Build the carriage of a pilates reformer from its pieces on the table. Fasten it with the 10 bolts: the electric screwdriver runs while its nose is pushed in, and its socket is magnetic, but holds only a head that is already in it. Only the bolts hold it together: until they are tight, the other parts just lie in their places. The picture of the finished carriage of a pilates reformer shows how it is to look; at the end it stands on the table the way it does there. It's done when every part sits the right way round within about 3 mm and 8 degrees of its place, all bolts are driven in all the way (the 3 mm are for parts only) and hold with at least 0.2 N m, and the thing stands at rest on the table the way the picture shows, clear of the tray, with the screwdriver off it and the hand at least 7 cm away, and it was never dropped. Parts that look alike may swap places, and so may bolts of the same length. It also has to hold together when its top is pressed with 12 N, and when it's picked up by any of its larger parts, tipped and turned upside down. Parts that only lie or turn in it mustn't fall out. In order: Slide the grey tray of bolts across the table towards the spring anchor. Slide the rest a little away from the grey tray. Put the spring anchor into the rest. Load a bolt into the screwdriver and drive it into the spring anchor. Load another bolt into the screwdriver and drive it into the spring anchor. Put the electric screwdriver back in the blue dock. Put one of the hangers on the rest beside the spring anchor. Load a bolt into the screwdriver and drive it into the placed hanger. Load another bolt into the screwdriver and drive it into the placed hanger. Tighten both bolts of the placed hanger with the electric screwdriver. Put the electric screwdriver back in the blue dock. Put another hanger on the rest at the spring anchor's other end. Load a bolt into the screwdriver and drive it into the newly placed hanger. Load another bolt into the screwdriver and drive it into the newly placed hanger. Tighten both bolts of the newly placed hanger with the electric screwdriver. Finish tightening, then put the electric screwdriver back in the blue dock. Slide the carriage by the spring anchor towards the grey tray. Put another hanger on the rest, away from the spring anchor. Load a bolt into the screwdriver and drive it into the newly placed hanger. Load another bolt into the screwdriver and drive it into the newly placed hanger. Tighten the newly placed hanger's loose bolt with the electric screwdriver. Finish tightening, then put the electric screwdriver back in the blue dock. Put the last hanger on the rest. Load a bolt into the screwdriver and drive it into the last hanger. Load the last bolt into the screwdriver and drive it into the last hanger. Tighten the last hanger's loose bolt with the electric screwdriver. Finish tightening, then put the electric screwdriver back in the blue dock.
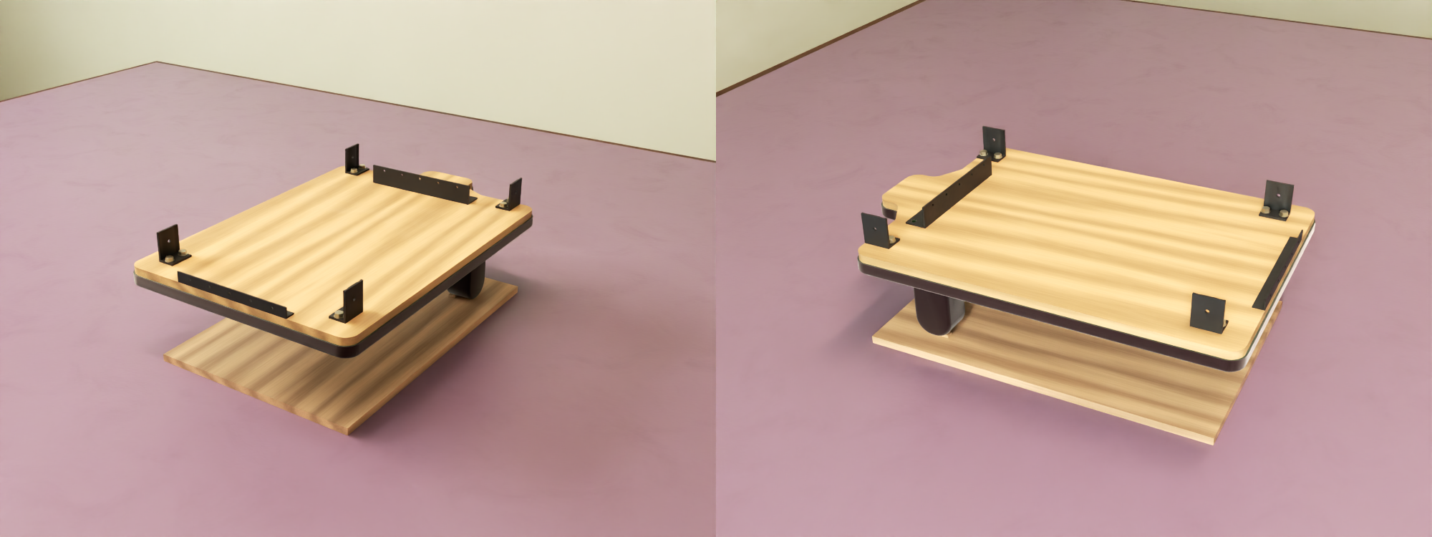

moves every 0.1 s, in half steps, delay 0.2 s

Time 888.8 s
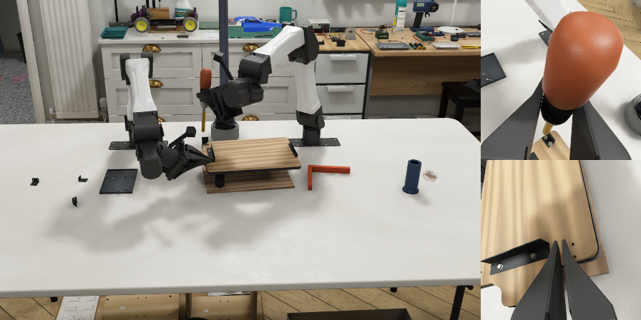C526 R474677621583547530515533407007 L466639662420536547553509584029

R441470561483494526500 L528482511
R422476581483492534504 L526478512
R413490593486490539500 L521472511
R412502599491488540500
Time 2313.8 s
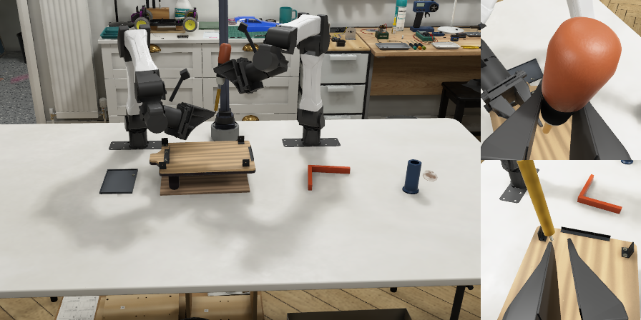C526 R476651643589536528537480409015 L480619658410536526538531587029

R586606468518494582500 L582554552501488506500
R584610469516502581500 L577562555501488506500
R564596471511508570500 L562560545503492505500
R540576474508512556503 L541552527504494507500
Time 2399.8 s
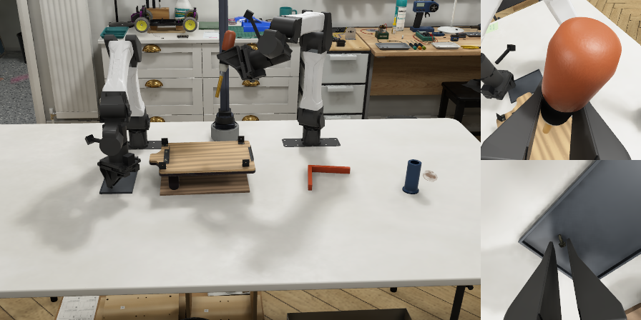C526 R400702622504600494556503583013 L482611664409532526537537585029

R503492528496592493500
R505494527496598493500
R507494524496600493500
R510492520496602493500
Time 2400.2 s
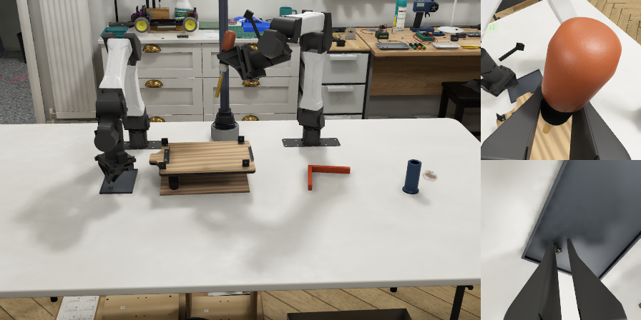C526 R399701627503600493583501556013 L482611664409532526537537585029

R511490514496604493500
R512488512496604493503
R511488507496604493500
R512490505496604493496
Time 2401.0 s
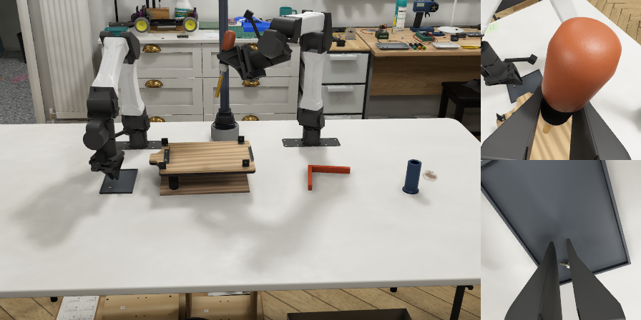C526 R402701631503600493596495472012 L482611664409532526537537585029

R507490484494604494500
R503488482494604494500
R499488479494604494500
R496488477494604494500
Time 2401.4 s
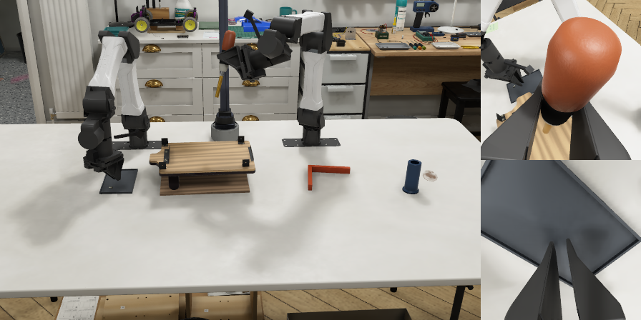C526 R403701630503600493575493434012 L482611664409532526537537585029

R492490475494604494500
R489490474496604493500
R485490471496604493500
R483490471494604494500
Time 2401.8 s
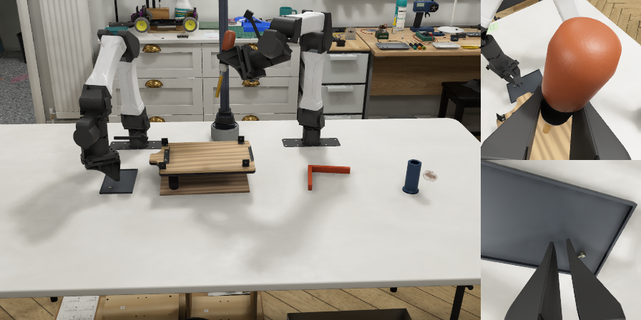C526 R403700629502600493544492411012 L482611664409532526537537585029

R478490471494604494500
R475490473494604494500
R470488473494600494500
R467488475495594496500
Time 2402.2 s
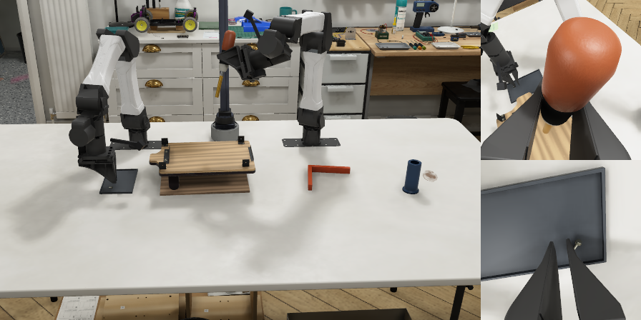C526 R401700626502600493502492400012 L482611664409532526537537585029

R470490481495580496500
R475490485495564499500
R479492489495546499500
hold
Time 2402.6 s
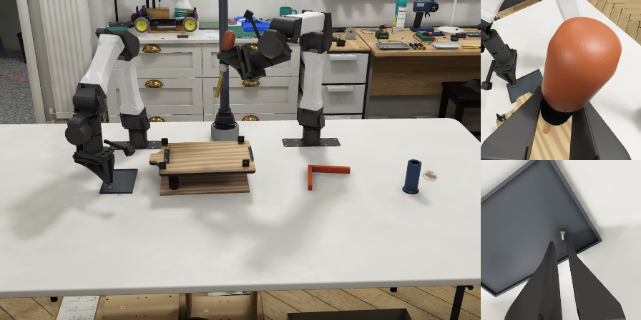C526 R398700623501600492464493407012 L482611664409532526537537585029

R487490494494520501500
hold
hold
hold
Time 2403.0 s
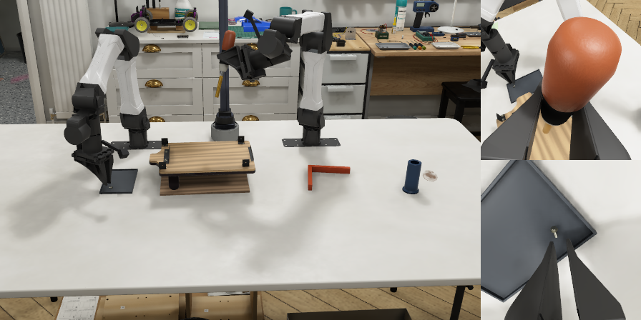C526 R397700622501600492452494413012 L482611664409532526537537585029

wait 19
R493494497
R497500499498504501500
R501506502502500499500
R501512502504500500500
R502516503506500499500
R502520503508500498500
R500522504
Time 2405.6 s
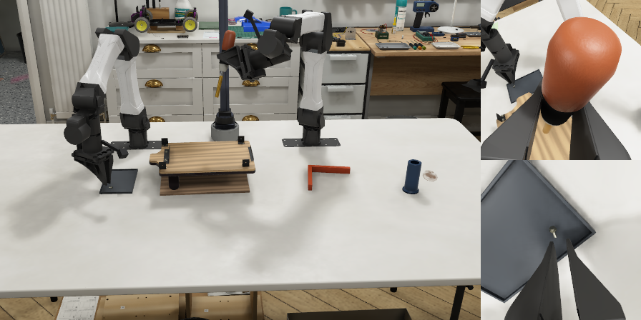C526 R397700622501600492451494413012 L482611664409532526537537585029

R500522504508500498500
hold
R502516503506500499500
R502520503506500499500
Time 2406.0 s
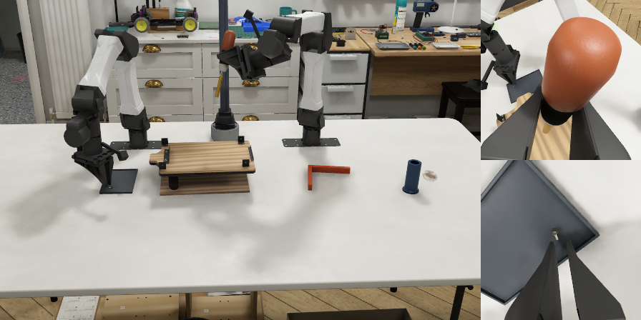C526 R397702623502600495451496413012 L482611664409532526537537585029

R500522504508500498500
R500522504
hold
R501514502
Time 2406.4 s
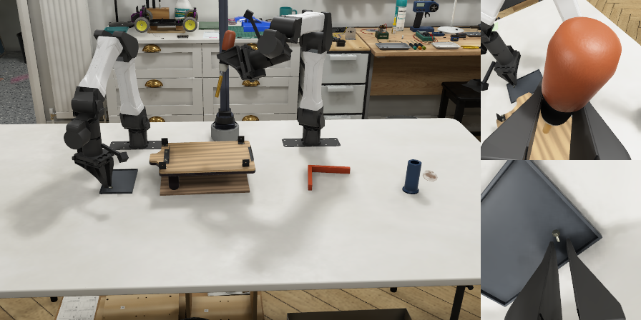C526 R397703623502600496451498413012 L482611664409532526537537585029

R499500498500500500500
R497488495495500503497
R496484493
R497484495
hold
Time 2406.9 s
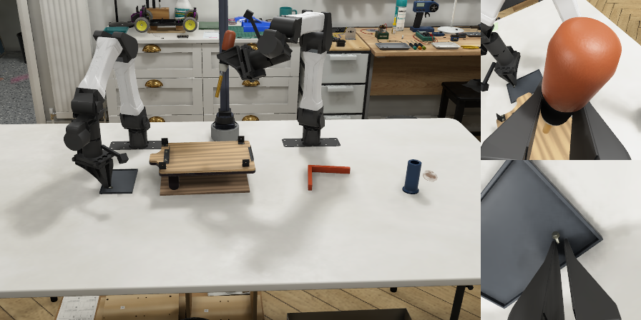C526 R397703623503600496451498413008 L482611664409532526537537585029

R497484495494500501500
R498484492
R500482488493500500503
R503482486490500499503
R507480484488500495497
R508480482488500495497
R510480482487500494504
R509480480
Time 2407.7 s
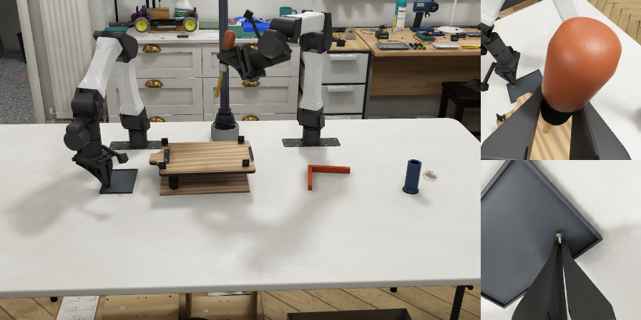C526 R397703623503600496451498413004 L482611664409532526537537585029

R508482482487500494500
R509494488493500492500
R510510494498500492500
R510516497502500492500
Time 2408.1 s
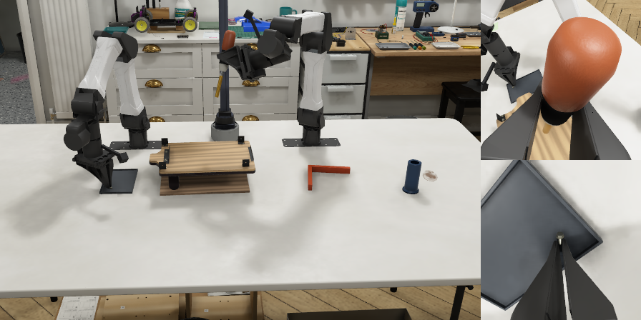C526 R398703622505600495451498413005 L482611664409532526537537585029

R510518497
R508518498503500493500
hold
R507514496501500495497
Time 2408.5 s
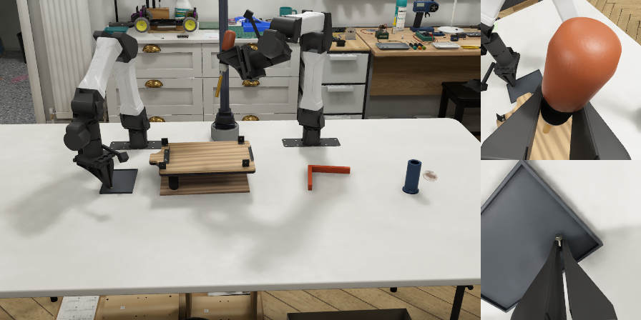C526 R399703622506600495451499413005 L482611664409532526537537585029

hold
hold
hold
hold
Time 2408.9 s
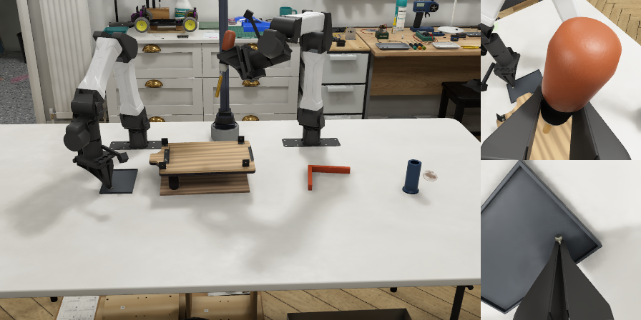C526 R399703622506600495451498413002 L482611664409532526537537585029

R507514500503500493506
hold
hold
hold
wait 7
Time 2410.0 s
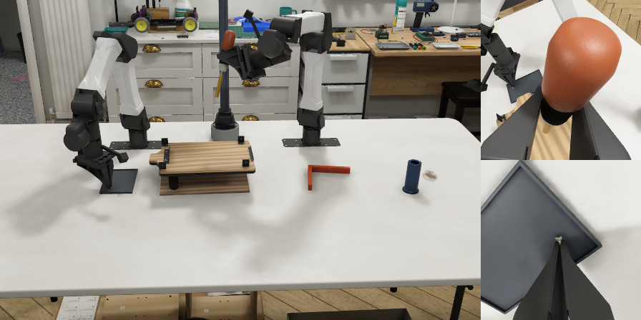C526 R398703622506600495451499413002 L482611664409532526537537585029

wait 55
R508504498500498496500
R513478490493496497500
R520452483485492498500
R531432477477488497500
R553410471469480491500
R581392468464472482500
R607386473461462474500
R630382484462454464500
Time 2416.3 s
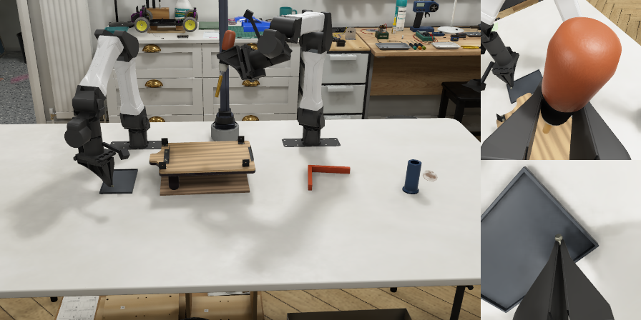C526 R402698620508599488454493411002 L482611664409532526537537585029

R643380499464448459500
R651376511466446455500
R651376524467442452500
R655376538470440450500
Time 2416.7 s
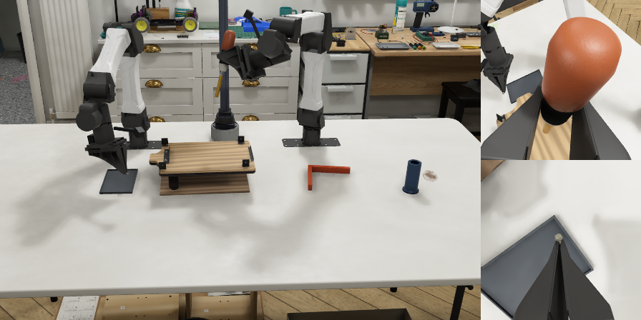C526 R415686618521595477467485407002 L482611664409532526537537585029

R655384550476438447500
R654398560484438442500
R649408567492436440500
R643410576497436437500
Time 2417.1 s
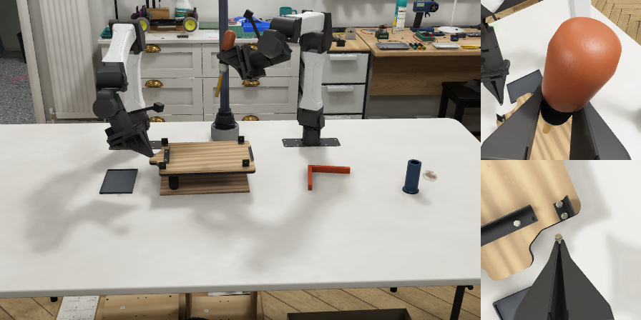C526 R439672622549584476491477403002 L482611664409532526537537585029

R638410583501434432500
R633414586508434430500
R622424588514436429500
R605430582519442433500
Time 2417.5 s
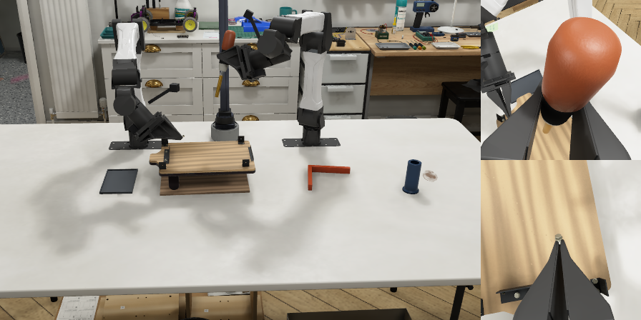C526 R456663631571570490511475404002 L482611664409532526537537585029

R586436570520452439500
R562444554517464450500
R542454536514474461500
R527462521509482472500
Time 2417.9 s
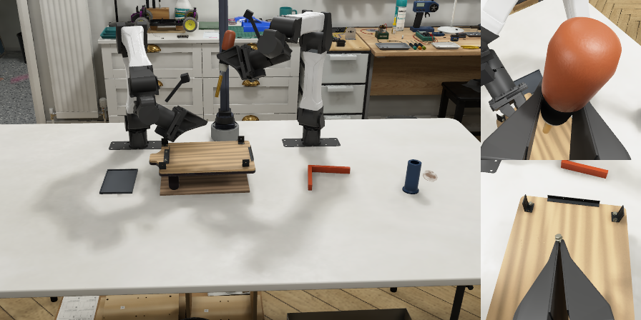C526 R473656643586547517531477408002 L482611664409532526537537585029

R516472511
R510478506502492485500
hold
hold
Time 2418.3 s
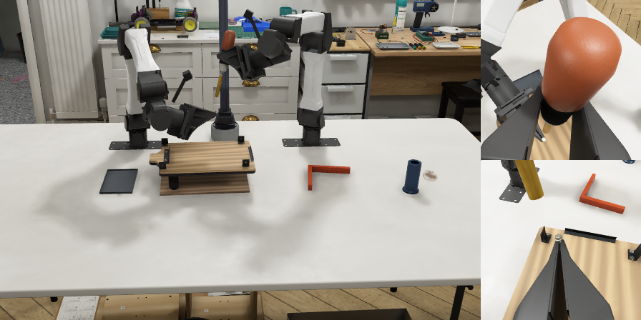C526 R477652647590534528537478410002 L482611664409532526537537585029

hold
hold
R507492500
hold
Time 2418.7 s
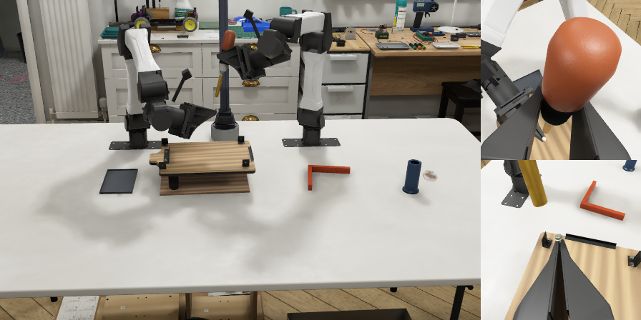C526 R478650648590532529537477410002 L482611664409532526537537585029

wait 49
R504494500 L501476509
R502494499499500498500 L499480503502504508500
R500496500 L499486498501502506500
L497490495502500503500
L496492493503498501500
R500496500 L495494491502496499500
L495494491502496499500
L495494491502496499500
L495494491
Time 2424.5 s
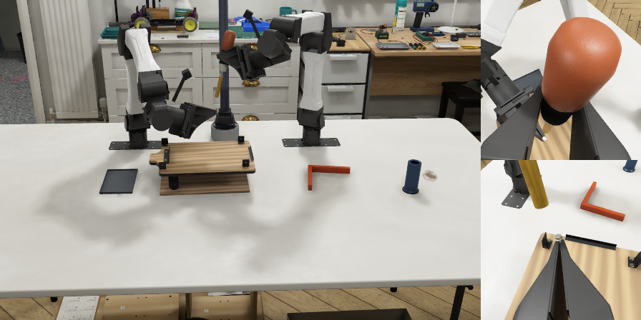C526 R478650648590532529537476410002 L482611664409533525537537585029

L493498488504498500500
L491502485
L490506483507500500500
L489510481507500500500
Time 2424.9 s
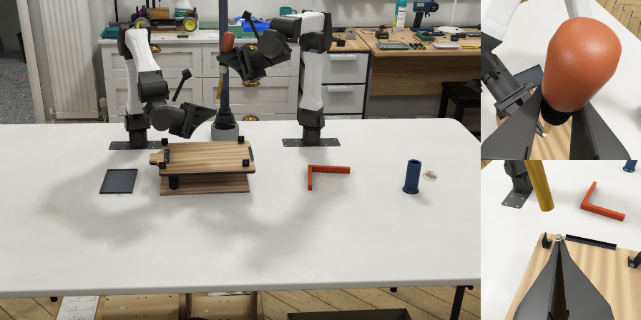C526 R478650648590532529537476410002 L481612663409535524536535586029

L489508481507500500500
L491504485
L490500487505500501500
L492498491
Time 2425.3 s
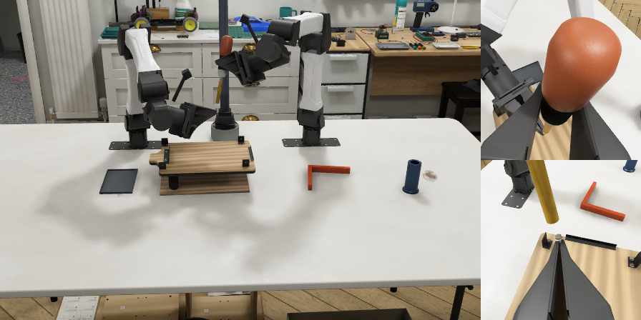C526 R478650648590532529537476410002 L480615661410536524537532587029

hold
hold
hold
hold
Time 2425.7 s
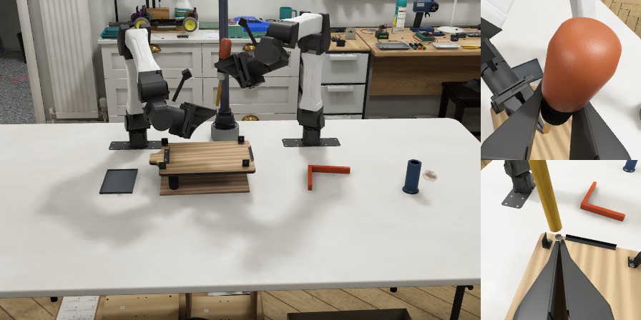C526 R478650648590532529537476410002 L480616660410537525537530588029

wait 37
L496488498501502506500
L500476504499504510500
L503466512495508515500
L504462514
L505462516494508517500
hold
L505462516494510517500
hold
hold
hold
hold
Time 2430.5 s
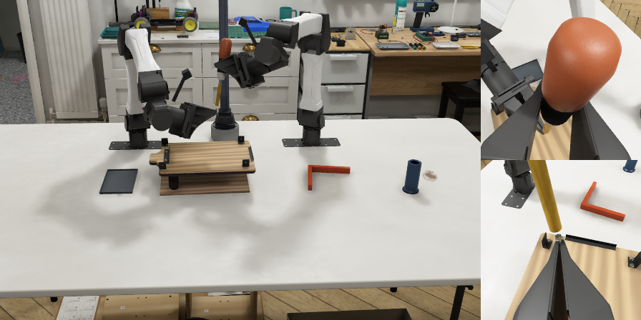C526 R478650648590532529537476410002 L480616660410536525537532587029

hold
hold
hold
hold
hold
hold
hold
hold
hold
hold
hold
hold
hold
hold
hold
hold
hold
hold
hold
hold
hold
hold
hold
hold
hold
hold
hold
hold
hold
hold
L504466514497506514500
L503470510497504511500
L502474508498502508500
L501476506
L501476506497500507500
L500476504499500505500
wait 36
L499480503500502507500
R500496500 L495488496502502508500
R500488500498500497500 L491502489505502504500
R502472503500498488500 L488520479506500499500
R503450510500496481500 L485540467504496491500
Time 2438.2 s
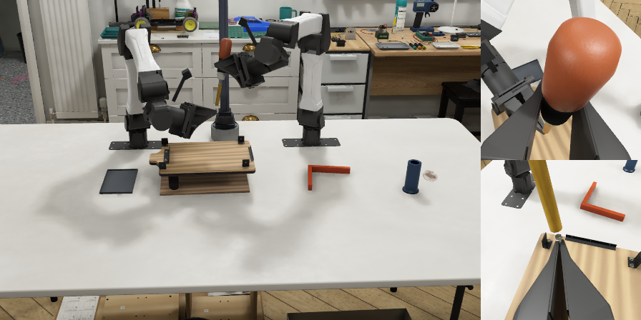C526 R478650648590532529537476410002 L480616660410536525537531588029

R504426514502494471500 L486560457504492484500
R502404520503492461500 L487574454500490477500
R501384525505490453500 L489594446500486469500
R498370529506488448500 L489608442500484465500
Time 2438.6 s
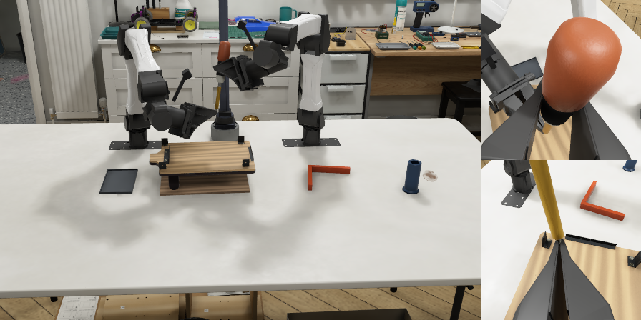C526 R478650648590532529537476410002 L479618659411537525537529588029

R496362533506486443500 L490614441499484463500
R495358535506484440500 L489620439498484462500
R495358535 L490616441498484462500
L491614442
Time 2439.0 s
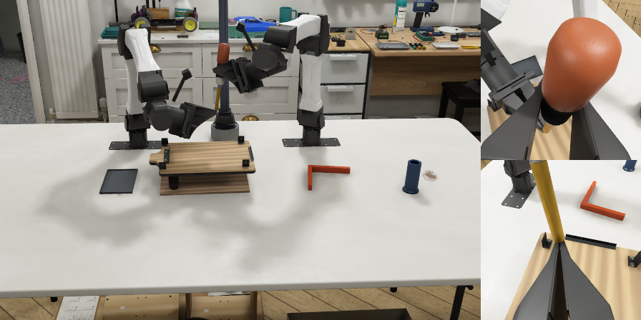C526 R478649648591531529537477410002 L479620657411539525537527589029

R498358532
hold
hold
R501372525504488444500 L493600446494484466500
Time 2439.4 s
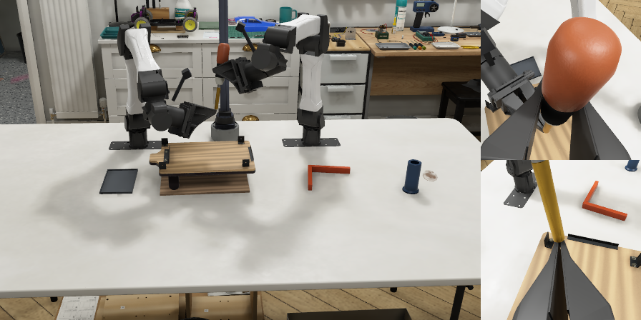C526 R477649649590531530538477410003 L479620658411538526538526589029

R503402517502492457500 L494560462492488479500
R504436507502496471500 L496520481490494492500
R503468501498498485500 L497486499490498503500
R500488496499500494500 L502466511492502510500
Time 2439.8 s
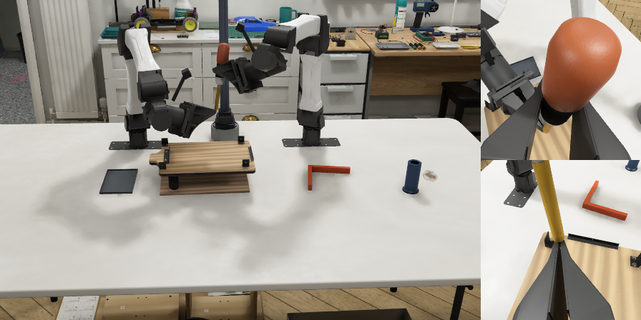C526 R477650649590532530538477410002 L479620658411538526537526589029

R501488497 L502466511493502511500
L502470508492502510500
R501484497499500491500
hold
R502484499
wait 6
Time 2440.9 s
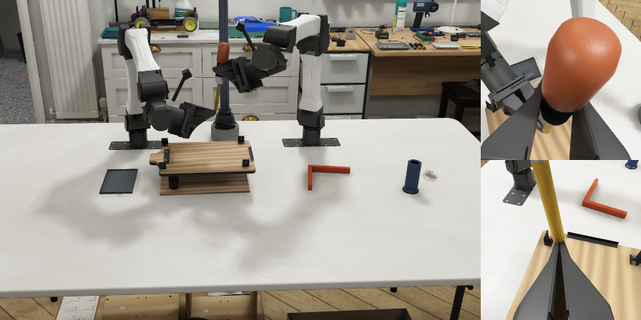C526 R477651648590533529538477410002 L479619658411537527538527589029

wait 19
R502484499499500491514
R502484499499500491512
hold
hold
R501490497500500496500
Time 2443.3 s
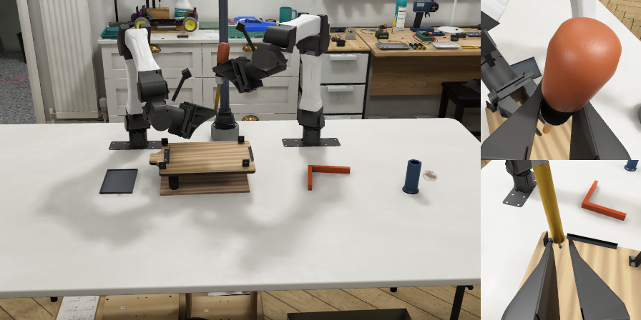C526 R477650648590532529537476410014 L479619658411537527538527589029

R496500493500500500500 L501470509494502510500
R488508488500502507500 L500468512497504511500
R480508482499502510500
R476510475501500513500 L502468511
R488520468508498525500 L512470516495504515500
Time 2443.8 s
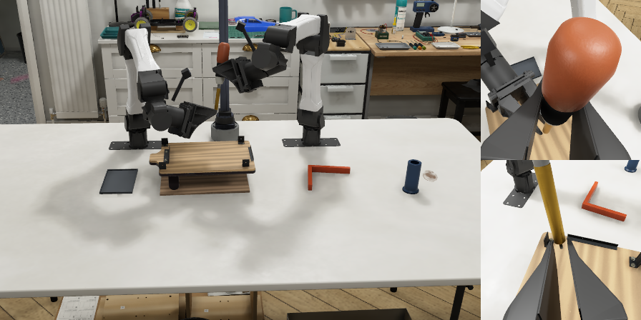C526 R476650648590532529537477410014 L479619659411537527538527589029

R510538466514492538505 L527478521493502516500
R541566459515490556500 L546504531495500515500
R568592450513492569500 L565530543497498514500
R588610452512496579500 L573548549498496513500
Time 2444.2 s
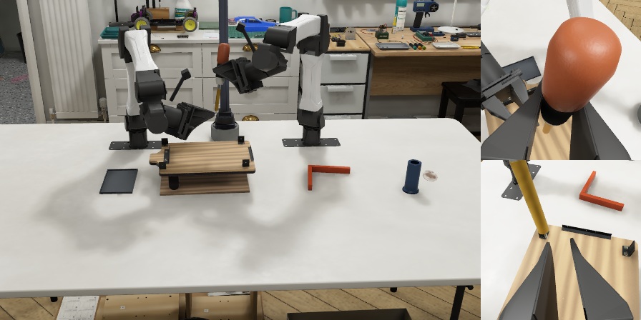C526 R476651643587539530539482410019 L479620659411537526537526589029

R590614456512504579500 L572558550498496513500
R573602462509510569500 L556562539504500511500
R550582466506514557503 L537558522507500512500
R526560473504514542500 L518536508507502512500
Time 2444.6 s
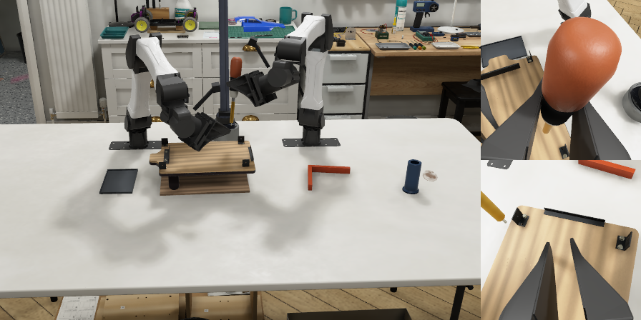C526 R491664636569563536548498412019 L491635664411540524533518593029

R512540477503512528496 L508514502
L502492499500504516500
hold
hold
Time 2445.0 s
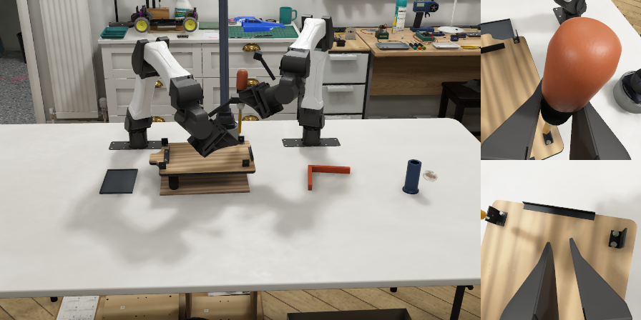C526 R494669634561572533544504410018 L493642665412540525533513594029

hold
hold
R504516495502500508503
hold
R502516496502500508497
